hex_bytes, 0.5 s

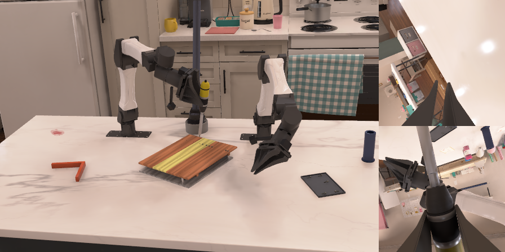R 10 605 1693, 85 36 -38, 43 -8 90, 32. L 167 759 1447, -56 57 -60, 67 74 7, 11. Camera 1634, -2 38 93, 100 6 0

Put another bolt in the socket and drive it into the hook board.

8DC9838288B1879826A2A6E2A5072B56F752473DA0
